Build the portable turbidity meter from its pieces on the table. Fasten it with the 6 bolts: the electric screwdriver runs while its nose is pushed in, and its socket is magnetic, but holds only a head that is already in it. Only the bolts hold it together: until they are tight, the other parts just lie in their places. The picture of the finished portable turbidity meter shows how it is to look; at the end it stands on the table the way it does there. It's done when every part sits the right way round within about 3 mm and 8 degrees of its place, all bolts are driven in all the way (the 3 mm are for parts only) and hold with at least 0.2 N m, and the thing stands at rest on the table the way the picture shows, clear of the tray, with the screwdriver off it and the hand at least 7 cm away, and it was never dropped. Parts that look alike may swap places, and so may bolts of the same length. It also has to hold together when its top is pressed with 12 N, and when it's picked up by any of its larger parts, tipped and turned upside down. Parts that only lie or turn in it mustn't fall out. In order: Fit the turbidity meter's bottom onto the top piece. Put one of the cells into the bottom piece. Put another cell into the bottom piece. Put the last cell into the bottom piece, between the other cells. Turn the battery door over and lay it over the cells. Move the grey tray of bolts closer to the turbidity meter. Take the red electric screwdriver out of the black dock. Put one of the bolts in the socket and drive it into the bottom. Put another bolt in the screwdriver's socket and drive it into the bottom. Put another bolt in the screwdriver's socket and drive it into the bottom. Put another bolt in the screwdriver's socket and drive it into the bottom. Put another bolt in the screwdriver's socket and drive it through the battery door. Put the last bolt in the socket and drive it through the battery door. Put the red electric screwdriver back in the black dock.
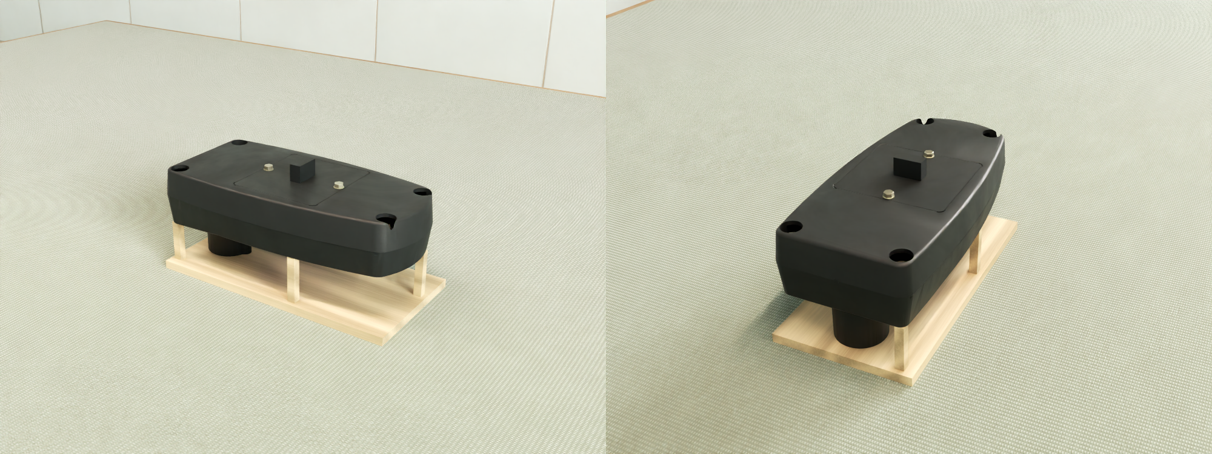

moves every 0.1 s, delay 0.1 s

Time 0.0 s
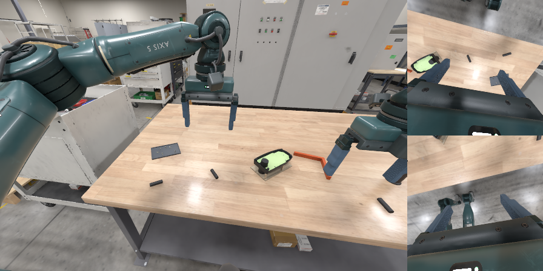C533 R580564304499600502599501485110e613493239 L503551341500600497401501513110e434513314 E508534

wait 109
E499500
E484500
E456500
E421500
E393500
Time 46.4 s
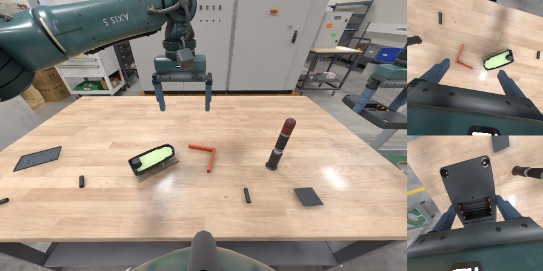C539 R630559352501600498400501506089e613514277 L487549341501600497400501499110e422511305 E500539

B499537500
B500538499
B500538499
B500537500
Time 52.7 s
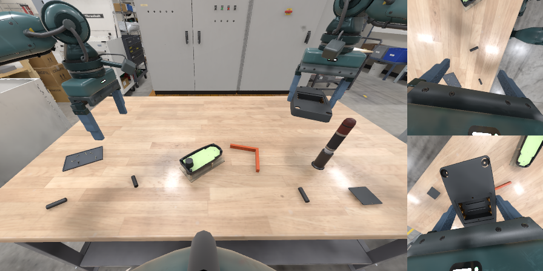C539 R572550346500600498411501545089e605503279 L437556337503600501498501400110e384516283 E500539

R453510496500508501500
R454513496500508501500
R455515496500507500500
R454516497500507500500e476495514
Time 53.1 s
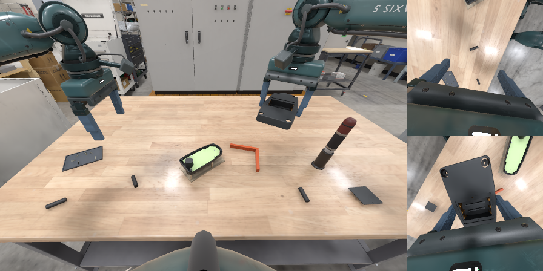C539 R552554345499600498417501556089e597500284 L436556337503600501502501400110e383516283 E500539

R454518497500508501500
R456520496500508501500
R458522496500507500500
R460524496500507500500
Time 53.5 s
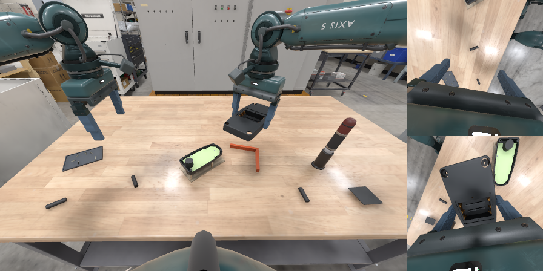C539 R532563343499600498424501565089e586499291 L436556337503600501502501400110e383516283 E500539

R463528497500507501500
R466532497501507501500
R469536497501507500500e474508513
R474539497500507500500
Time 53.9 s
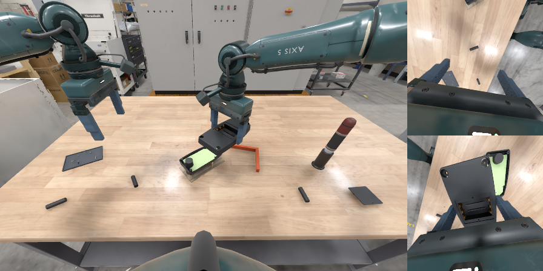C539 R516576341499600498432500573089e575502298 L436556337503600501502501400110e383516283 E500539

R480540498500506500500
R486542499500505500500
R489537500500504501500
R493527500
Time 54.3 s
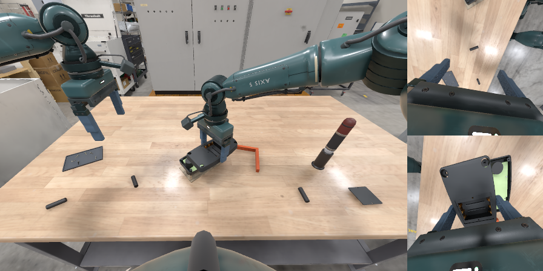C539 R508594341499600498438501579089e565508304 L436557337503600501502501400110e383516283 E500539

R496516499501501500500
hold
R500501499500500500500
hold
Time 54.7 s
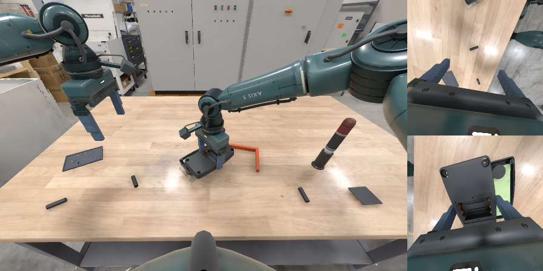C539 R506600340499600499440500580089e563512306 L436557337503600501502501400110e383516283 E500539

R500500500
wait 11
R499500501
R497502505
R493505511501500499500
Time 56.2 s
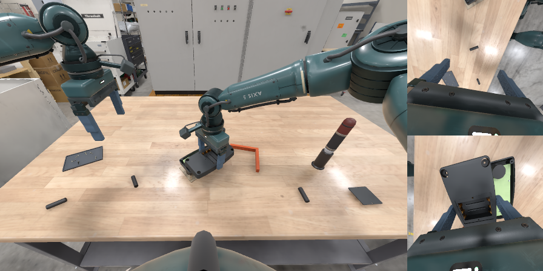C539 R506600341498600499440500580089e563512306 L436557337503600501502501400110e383516283 E500539

R487509521501500498500
R484512527501500498500
R484512526502500498500
R487511521
